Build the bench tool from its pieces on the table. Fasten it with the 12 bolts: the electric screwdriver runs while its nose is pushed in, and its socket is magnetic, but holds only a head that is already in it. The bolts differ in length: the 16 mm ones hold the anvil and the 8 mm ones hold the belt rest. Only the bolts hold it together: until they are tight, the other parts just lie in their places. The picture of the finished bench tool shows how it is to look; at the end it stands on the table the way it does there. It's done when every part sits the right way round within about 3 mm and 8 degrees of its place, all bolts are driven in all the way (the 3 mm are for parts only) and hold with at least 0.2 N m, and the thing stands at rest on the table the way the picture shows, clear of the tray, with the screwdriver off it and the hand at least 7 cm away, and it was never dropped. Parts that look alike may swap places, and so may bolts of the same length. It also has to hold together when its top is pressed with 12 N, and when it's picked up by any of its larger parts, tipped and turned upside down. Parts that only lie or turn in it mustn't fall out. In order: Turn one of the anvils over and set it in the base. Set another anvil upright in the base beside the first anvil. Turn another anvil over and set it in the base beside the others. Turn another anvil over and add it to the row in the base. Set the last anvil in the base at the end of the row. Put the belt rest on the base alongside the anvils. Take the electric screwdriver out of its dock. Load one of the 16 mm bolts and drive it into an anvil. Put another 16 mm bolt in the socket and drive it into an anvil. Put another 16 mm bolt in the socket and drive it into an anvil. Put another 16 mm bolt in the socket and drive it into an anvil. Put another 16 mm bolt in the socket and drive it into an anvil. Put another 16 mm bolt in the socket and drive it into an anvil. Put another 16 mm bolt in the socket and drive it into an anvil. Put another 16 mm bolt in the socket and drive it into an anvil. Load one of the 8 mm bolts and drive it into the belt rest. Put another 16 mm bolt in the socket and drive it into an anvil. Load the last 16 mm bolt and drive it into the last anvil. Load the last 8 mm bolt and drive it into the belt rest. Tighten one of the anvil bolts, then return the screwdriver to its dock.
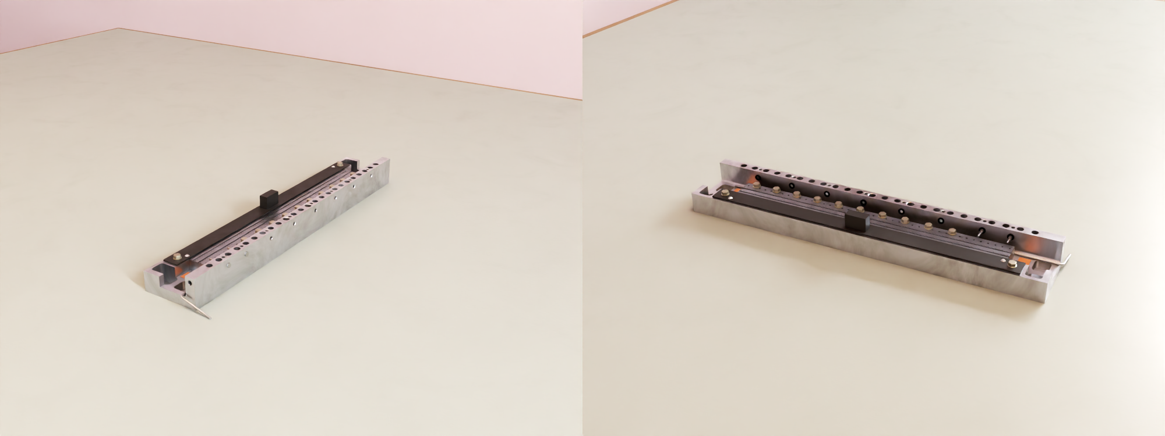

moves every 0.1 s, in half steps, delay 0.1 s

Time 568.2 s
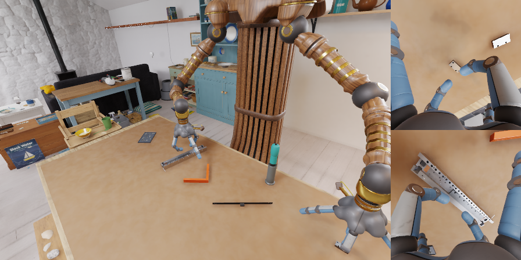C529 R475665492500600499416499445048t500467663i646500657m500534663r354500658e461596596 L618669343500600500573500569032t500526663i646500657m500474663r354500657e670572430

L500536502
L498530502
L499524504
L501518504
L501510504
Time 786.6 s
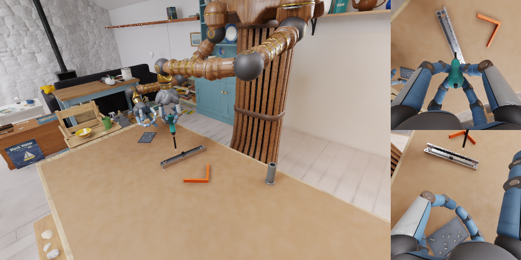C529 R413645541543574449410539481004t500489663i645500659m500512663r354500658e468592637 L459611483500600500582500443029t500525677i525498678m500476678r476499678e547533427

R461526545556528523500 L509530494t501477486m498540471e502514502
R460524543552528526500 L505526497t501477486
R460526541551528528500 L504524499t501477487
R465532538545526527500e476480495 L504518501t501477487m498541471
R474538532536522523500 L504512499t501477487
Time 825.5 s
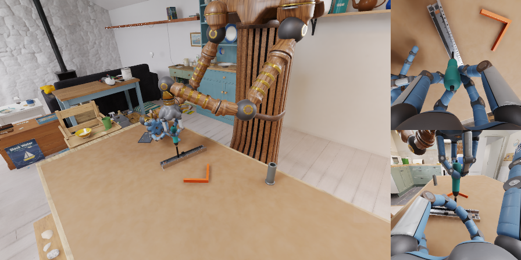C529 R443644506563500422445571456004t500489663i645500659m500512663r354500658e485612611 L460630481500600500582500443006t500520675i511473670m484494669r490513672e557596468

Lt499468475
Lt499468475
Lt499468475
Rt500499501 Lt499468475
Rt500489507i497500502m500510507r504500503 Lt499467475
Rt500461519i486500510m500539519r515500511 Lt499467475
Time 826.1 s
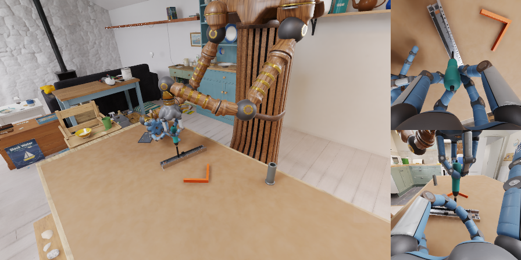C529 R443644506563500422445571456004t500489663i645500659m500512663r354500658e485612611 L460630481500600500582500443007t500520675i511473670m484494670r490513672e557596468

Rt500430520i475500516m500573520r527500517 Lt499468475m511504499
Rt500423508i478500512m500580508r530500516 Lt499468475
Rt500441497i486500506m500562497r522500511 Lt499468475
Rt500470494i490500502 Lt499467475m511504498
Lt499467475
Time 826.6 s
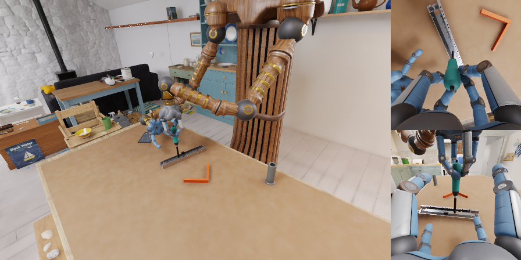C529 R443644506563500422445571456176t500401682i615500678m500597683r386500677e485612611 L460630481500600500582500443007t500520675i511473670m484494670r490513672e557596468

Lt499468475
Lt499468475
Lt499468475m511504499
Lt499467475
Lt499467475
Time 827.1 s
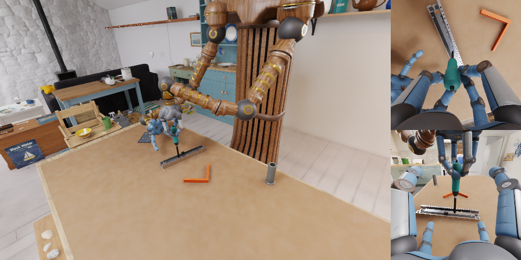C529 R443644506563500422445571456196t500390679i609500679m500610679r390500679e485612611 L460630481500600500582500443007t500520675i511473670m484494669r490513672e557596468

Lt499468474
Lt499468475m510505498
Lt499468475
Lt499468475
Lt499468475
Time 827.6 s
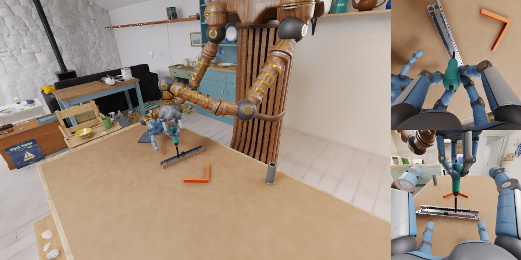C529 R443644506563500422445571456196t500390679i609500679m500610679r390500679e485612611 L460630481500600499582500443007t500520675i512473671m485493670r490512672e557596468

Lt499468475
Lt499468475
Lt499468475i475543483
Lt499468475
Lt499468475
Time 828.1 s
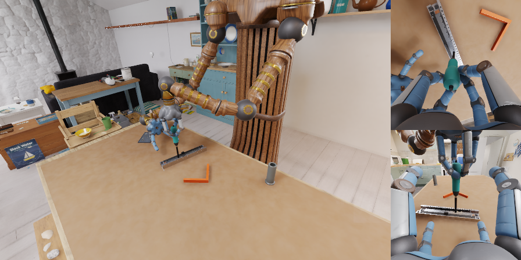C529 R443644506563500422445571456196t500390679i609500679m500610679r390500679e485612611 L460630481500600499582500443007t500520675i512473671m485493670r490512672e558596468

Lt499468475
Lt499468475
Lt499468475m509504498
Lt499468475
Lt499468475
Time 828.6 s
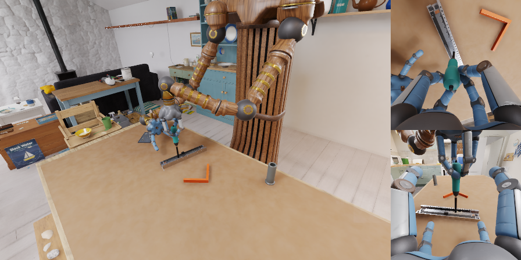C529 R443644506563500422445571456196t500390679i609500679m500610679r390500679e485612611 L460630481500600499582500443007t500520675i512473671m485493670r490512672e558596468

Lt499468475m509504499
Lt499468475
Lt499468475
Lt499468475
Lt499468475
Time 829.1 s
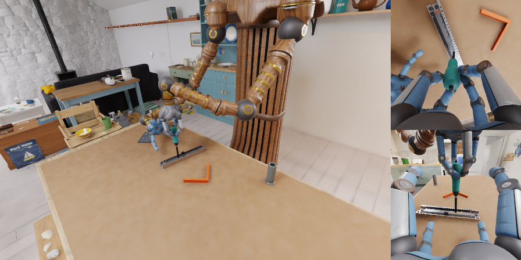C529 R443644506563500422445571456196t500390679i609500679m500610679r390500679e485612611 L460630481500600499582500443007t500520675i512473671m485493670r490512672e557596468

Lt499468475
hold
hold
hold
hold
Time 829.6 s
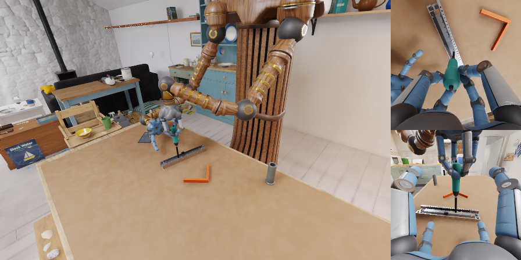C529 R443644506563500422445571456196t500390679i609500679m500610679r390500679e485612611 L460630481500600499582500443007t500520675i512473671m485493670r490512672e557596468

hold
hold
Lm508504498
hold
Lm508504499
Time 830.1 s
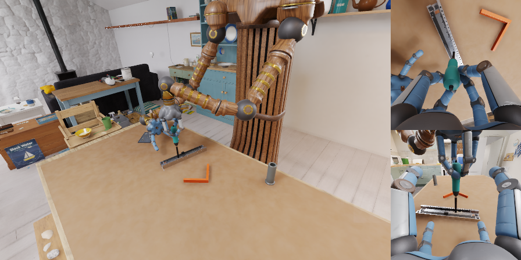C529 R443644506563500422445571456196t500390679i609500679m500610679r390500679e485612611 L460630481500600499582500443007t500520675i512473671m485494670r490512672e557596468

hold
hold
hold
hold
hold
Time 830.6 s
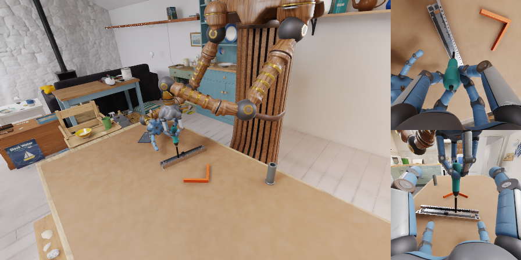C529 R443644506563500422445571456196t500390679i609500679m500610679r390500679e485612611 L460630481500600499582500443006t500520675i512473670m485494670r490512672e557596468

hold
Lm508504498
hold
Lt500468476
hold
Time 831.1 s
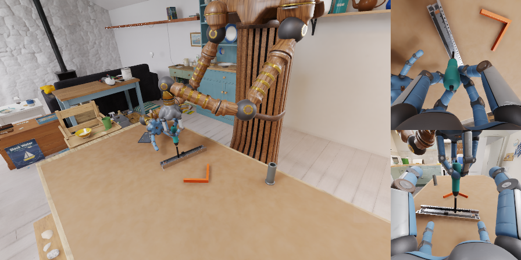C529 R443644506563500422445571456196t500390679i609500679m500610679r390500679e485612611 L460630481500600499582500443006t500520675i512473670m485494670r490512672e557596468

hold
hold
Lm507504499
hold
hold
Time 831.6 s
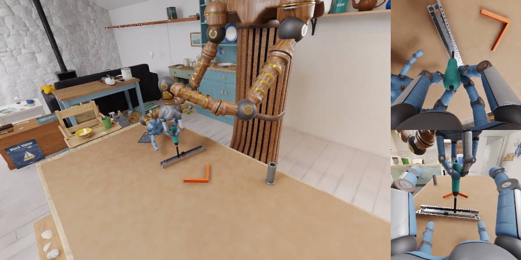C529 R443644506563500422445571456196t500390679i609500679m500610679r390500679e485612611 L460630481500600500582500443006t500520675i512473670m485494670r490512672e557596468

hold
Lm507504498
hold
hold
hold
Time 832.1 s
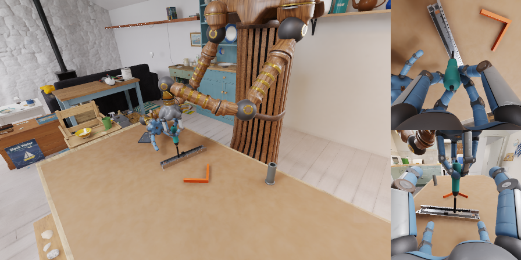C529 R443644506563500422445571456196t500390679i609500679m500610679r390500679e485612611 L460630481500600500582500443006t500520675i512473670m485494670r490512672e557596468

hold
hold
Rt500502500i498500500m500498500r502500500
R506498499i498500501r502500501
R507498496r502500501
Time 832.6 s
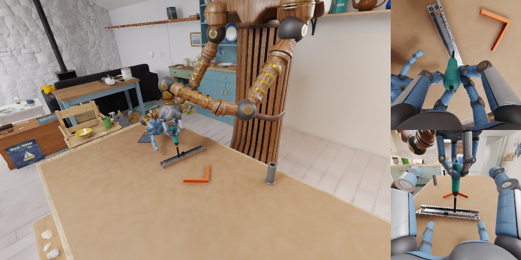C529 R443644506563500422445571456196t500391679i609500679m500609679r391500679e485612611 L460630481500600499582500443006t500520675i512473670m485494670r490512672e557596468

R507498496t500501500i499500500m500499500
R507498494
R509498492i499500500r501500500e492496500
R510500492m500499500r501500500
R509500492i499500500r501500500
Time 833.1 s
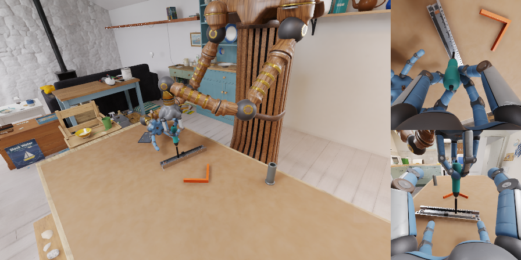C529 R444644505563500422445571456194t500393679i607500679m500607680r393500680e485612611 L460630481500600499582499443006t500520675i512473670m485494670r490512672e557596468

R510498490t500501500 Lm506503499
R512498489r501500500
R512498489 Lt500469476
R510496490i499500500m500499500
R510496490
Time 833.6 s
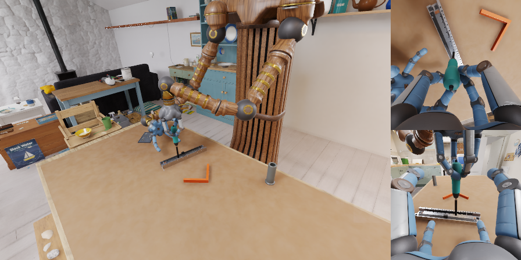C529 R446644502563500422445571456192t500394679i606500680m500606680r395500680e486613610 L460630481500600499582500443006t500520675i512473670m485494670r490512672e557596468

R512498491t500501500 Li475542483
R512498491r501500500
R512498489 Lm506504498
R512498489
R512498489i499500500m500499500
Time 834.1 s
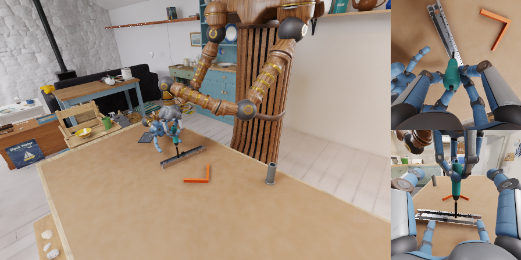C529 R448644500563500422445571456190t500395679i604500680m500605680r395500680e488613609 L460630481500600499582500443006t500520675i512473670m485494670r490512672e557596468

R510500490
R512500489
R512498489t500501500
R512498489r501500500
R512500487
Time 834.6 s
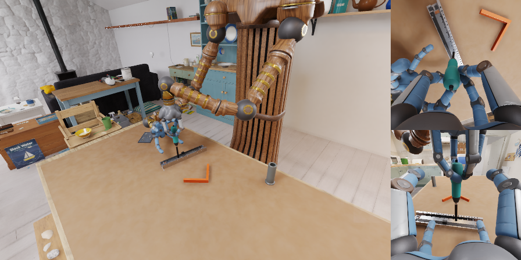C529 R451644497563500422445571456189t500395679i603500680m500604680r396500680e490614608 L460630481500600499582499443006t500520675i512473670m485494670r490512672e557596468

R516500486
R517500484
R520500479i499500500m500499500e499500494
R525498474
R529498471
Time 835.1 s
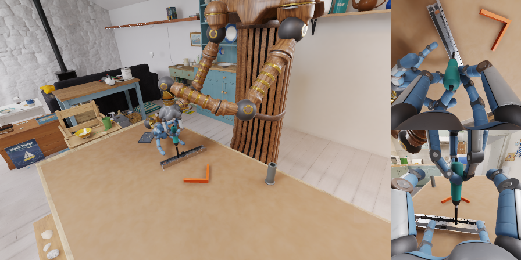C529 R455645492563500422445571456188t500396679i603500680m500603680r397500680e491615607 L460630481500600499582499443006t500520675i512473670m485494670r490512672e557596468

R529498471t500501500
R522498477
R513498485
R509498494r501500500
Li474542482
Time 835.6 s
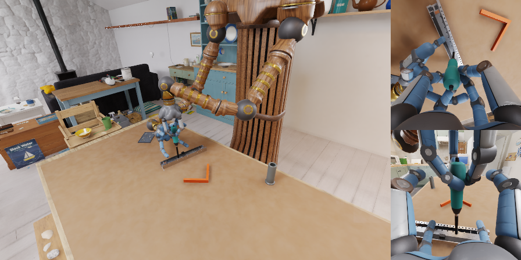C529 R460645485563500422445571456186t500397679i602500680m500602680r397500680e494616604 L460630481500600499582500443006t500520675i512473670m485494670r490512672e557596468

Rr501500499
hold
Ri499500500m500499500 Lm505503498
Rt500501500
Rt500509502i486500502m500486502r513500503
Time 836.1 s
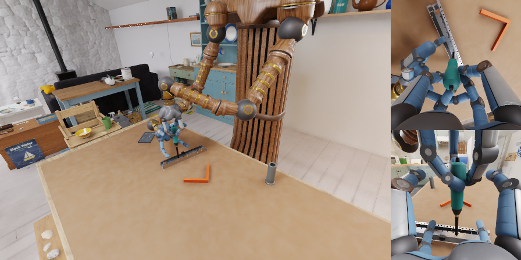C529 R461645485563500422445571456185t500397679i602500680m500602680r399500679e494617604 L460630481500600499582499443006t500520675i512473670m485494670r490512672e557596468

Rt500523503i466500503m500466503r534500504
Rt500536502i447500499m500447499r553500500
Rt500535498i451500494m500451494r550500494
Rt500531493i460500487m500460487r540500487
Rt500533488i467500483m500467483r534500483
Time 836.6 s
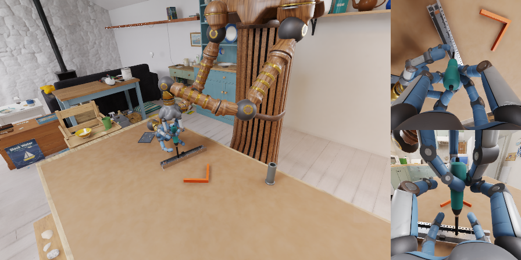C529 R461645485563500422445571456099t500434682i552500680m500552680r448500681e494617604 L460630481500600499582499443006t500520675i512473670m485494669r490512672e557596468

Rt500527489i477500487m500477487r523500487
Rt500530489i473499487m500475489r525500488 Lm505504499
Rt500519494i476498489m499481492r522501490
R504496501498500500500t500512497m499482492
Rm499481490
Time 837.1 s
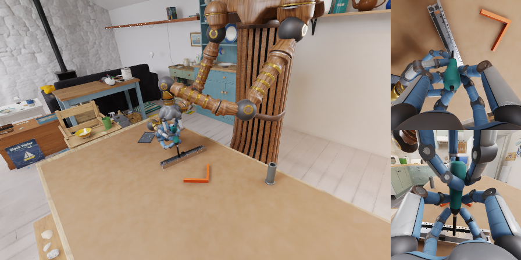C529 R460645485563501422445571456035t500471670i528503671m501525669r473498671e494617604 L460630481500600500582500443006t500520675i512473670m485494670r490512672e557596468

Ri477497487
Rt500511494r521502487 Lm505504498
hold
hold
hold
hold
hold
hold
hold
hold
hold
hold
Li475542483
hold
hold
hold
hold
hold
hold
hold
Lm504504498
hold
hold
hold
Lt501469477
hold
hold
Lm504504497
hold
hold
Lm504504498
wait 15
Lt501469477
Lt501469477
Lt500479486i478525487m503503499r521495486
Lt500495497i495506498m501501499r505498497
Lt500501500i501500500m500499500r499500500
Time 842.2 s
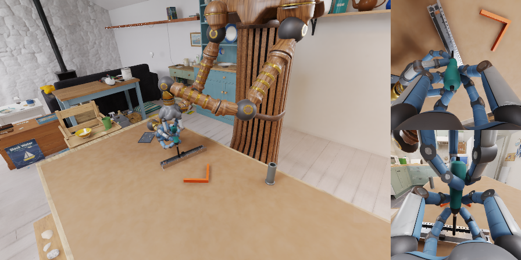C529 R460645485562500422445571456034t500471671i526504672m501525670r473498671e494617604 L460630481500600500582500443007t500521675i512473670m484494670r490513672e557596468

Li502500500m500498500r499499500
Lt500500499i502500500m501497501r499499500
Lt500501499i503500500m501496501r499499500
R504498499 Lt500507500i513503503m505486504r489496502
L504504501t500517502i524511507m509476507r480496504
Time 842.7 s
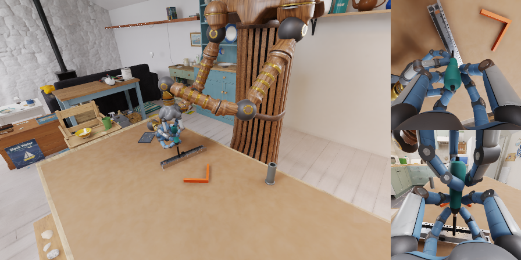C529 R461645485563500422445571456034t500471671i526505671m501524670r473498671e495617604 L460630481500600500582500443014t500525676i514474669m485491670r486513673e557596468

Lt500521502i531520508m511474507r477491505
Lt500512502i527525506m509480505r483492504
Lt500502501i509513503m506488503r490493502
Lt500496501i498505501
Li494501501m502497501
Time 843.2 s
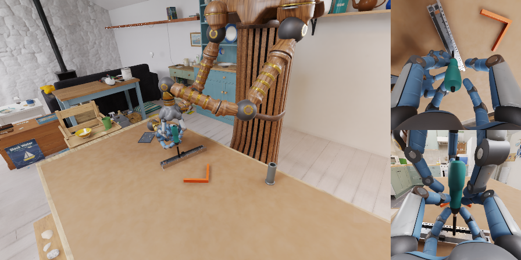C529 R461645485563500422445571456034t500471671i525505671m501524670r473497671e494617604 L460631481500600500582500443061t500544678i547499678m498463678r462502678e558596469

Lt500499500i496501500r499499500
Li498501500
hold
L504496501
L505492505502500502500
L506490507504500501500e499494488
L508488507504500501500
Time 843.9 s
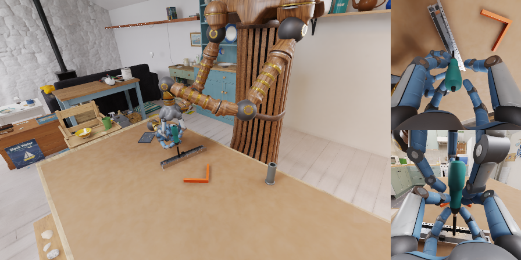C529 R461645485563500422445571456034t500471671i525505671m501524670r473497671e494617604 L461630482500600500582500443061t500541679i541499679m500460679r460500678e558596469

L508488507504500501500e499494488
hold
hold
L502498500
hold
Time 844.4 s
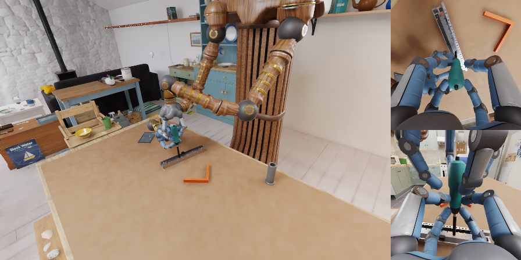C529 R461645485563500422445571456034t500471671i525505671m501524670r473497671e494617604 L461629483499600503582502443061t500541679i541499679m500460679r460500678e558596466

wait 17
L504496499
L506492501e498492488
L506490501
hold
hold
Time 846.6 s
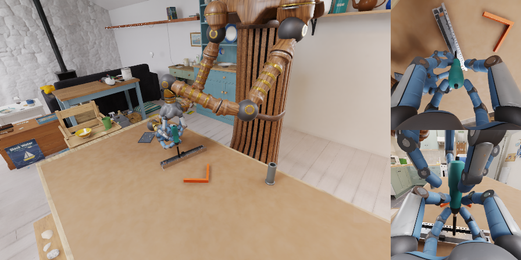C529 R461645485563500422445571456034t500471671i525505671m501524670r473497671e494617604 L462628483499600503582502443061t500541679i541499679m500460679r460500678e558595465

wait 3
Lt500496500i496501500m500504500r503500500
Lt500495500i495501500m500505500r504500500
Li495500500
Lt500495500i494500500m500505500r504500500
Lt500495500i494500500m500505500r504500500
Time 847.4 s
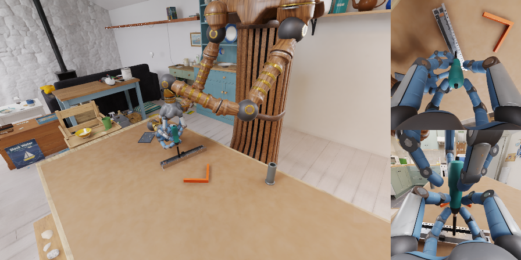C529 R461645485563500422445571456034t500471671i525505671m501524670r473497671e494617604 L462627483499600503582502443053t500536679i537500679m500464679r463500678e558595465

Lt500495500i494500500m500505500r504500500
Lt500495500i494500500m500505500r504500500
Lt500495500i494500500m500505500r504500500
Lt500495500i494500499m500505500r504500500
Lt500495500i494500499m500505500r504500500
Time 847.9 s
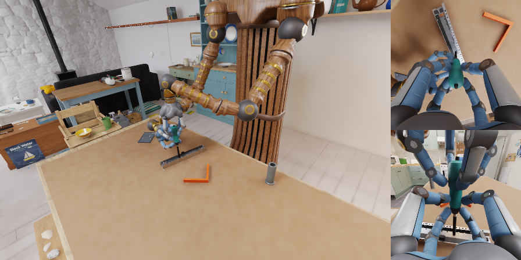C529 R461645485563500422445571456034t500471671i525505671m501524670r473497671e494617604 L462627483499600503582502443038t500529679i528500679m500471679r469500679e558595465

Lt500501500i499500499m500505500r504500500
Lm501500499r504500500
Lt500501499r502500500
Lt500488495i485500493m500514493r511499494
Lt500477488i468500482m500532482r528499483
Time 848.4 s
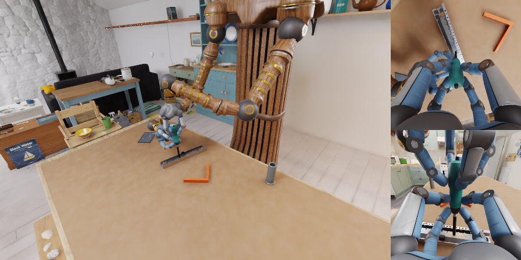C529 R461645485563500422445571456034t500471671i525505671m501524670r473497671e494617604 L462627483499600503582502443036t500529679i527500679m500473679r473501679e558595465

Lt500468481i456500469m500544469r541500470
Lt500469480i456500468m500545468r542500470
hold
Ri480495487
hold
hold
hold
hold
hold
Lr541500471
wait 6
Lt500469480
hold
hold
Lm501544468
hold
hold
hold
hold
Lr540500471
hold
hold
Lm500544467
hold
hold
hold
hold
hold
Lr540500472
hold
hold
Lt499469480
Lt499469480
Lt499469480
Lt499469480
Lt499469480
Lt499469480
Ri480496488r521503488 Lt499469480
Rt500505498i489496494m499491495r512503494 Lt499469480
Rt500493504i506496503m499508504r495503503 Lt499469480
Rt500485507i519496507m498520508r482503507 Lt499469480
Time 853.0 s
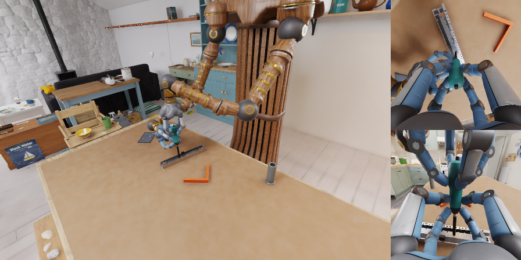C529 R461645485563500422445571456034t500471671i525505671m502524671r474497671e494617604 L462628483499600503582502443030t500525678i524500678m500476678r475500678e558595465

Rt500483507i522496508m498523509r479502508 Lt499469480
Ri520496506m499516505 Lt499469480
Rt500496501i507498501m500506501r494500501 Lt499469480
Ri501499500 Lt499469480m500545467
Rt500501500 Lt499469480
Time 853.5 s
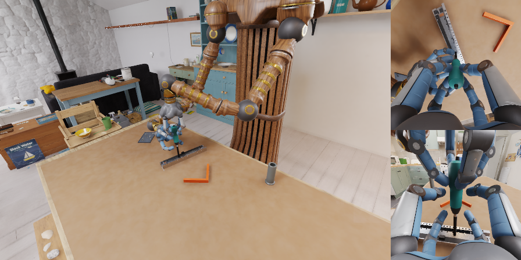C529 R461645485563500422445571455073t500453679i548500679m500546679r454500679e495617604 L462628483499600503582502443030t500525678i524500678m500476678r475500677e558595465

Ri498500500 Lt499469480
R502498502i499500500m500501500 Lt499469480r539501473
R497496507 Lt499469480
R491496514t500497500i502500500m500503500r497500500 Lt499469480
R481496527m500502500e478488511 Lt499469480i457499469
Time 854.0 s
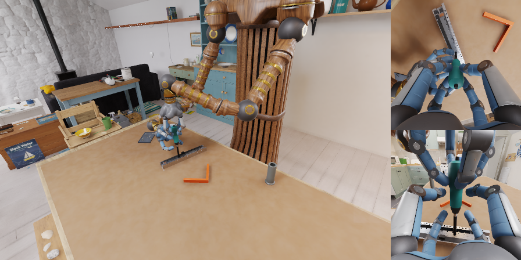C529 R460645486563500422445571456073t500454679i546500679m500546679r454500679e494617604 L462628483499600503582502443030t500525678i524501678m501476678r475500677e558595465

R471496539 Lt499469480
R460498551t500497500i504500500m500503500r497500500 Lt499469480m499545467
R456498561 Lt499469480i457498468
R459498556t500496500i505500500m500505500r496500500 Lt499469480
R467498546t500498500i502500500m500502500r498500500 Lt499469479
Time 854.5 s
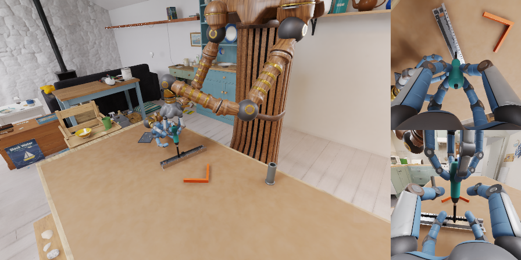C529 R451644497562500422445571456081t500450679i550500679m500550679r450500679e490614609 L462628484499600503582502443030t500525678i524500678m500476678r475500677e558595465

R475496536t500497500i504500500m500504500r496500500e470484513 Lt499469480
R482496528 Lt499469480
R491498516 Lt499469480i457500469
Lt499469480i459503470m505545467r541497472
Lt499469480i461504471r541496472
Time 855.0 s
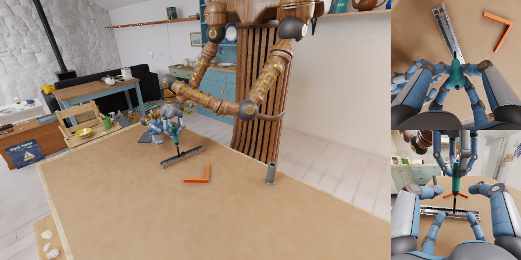C529 R443644506563500422445571456089t500446679i555500679m500555679r445500679e485612612 L462628483499600503582502443029t500525678i522497677m495476678r473503678e559595465

Lt499469480m508545467r541495472
Lt499469480i461505471r542495471
Lt499469480
Rt500497500i503500501m500502500r496500501 Lt498469480r542495471
Rt500485503i524500503m500514503r475500504 Lt498469480i460505471
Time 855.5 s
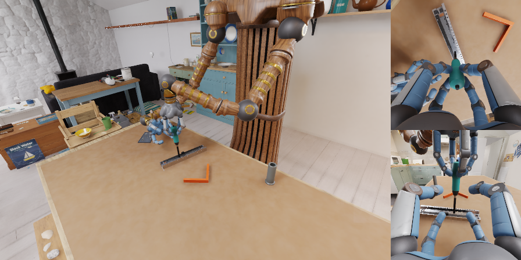C529 R443644506563500422445571455090t500446679i555500679m500555679r445500679e485612612 L462628483499600503582502443029t500525678i522498678m496476678r473502678e559595465

Rt500469504i556500498m500533504r444500499 Lt498469480m507545466r542495471
Rt500454500i572500486m500546500r428500486 Lt498469480m507545466
Rt500462497i558500481m500540497r443500481 Lt498469480i459505470r542495471
Ri530500486 Lt498469480r541495471
Rt500491497i515500490r484500489 Lt498469479m506545466
